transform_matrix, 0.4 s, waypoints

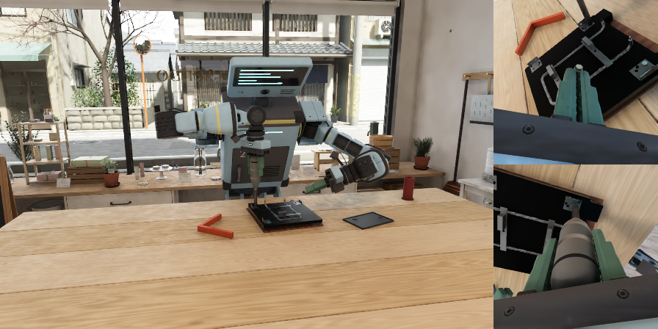R 409 -78 921, 0 0 -100, -82 -57 0, 37. L 485 105 863, -17 -90 -39, -69 39 -61, 3. Base. Camera 1572 -287 1201, -97 15 -21, 15 99 -1
right matrix: 0.568 -0.823 0.002 0.409 -0.823 -0.568 0.000 -0.078 0.001 -0.002 -1.000 0.921; gripper: 0.037
left matrix: -0.705 -0.690 -0.166 0.485 -0.172 0.392 -0.904 0.105 0.688 -0.609 -0.395 0.863; gripper: 0.003
base: 0.000 0.000 0.000

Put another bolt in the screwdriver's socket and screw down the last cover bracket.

right matrix: 0.568 -0.823 0.000 0.409 -0.823 -0.568 0.001 -0.078 -0.001 0.000 -1.000 0.917; gripper: 0.027
left matrix: -0.252 -0.951 -0.178 0.477 -0.194 0.230 -0.954 0.079 0.948 -0.206 -0.243 0.864; gripper: 0.000
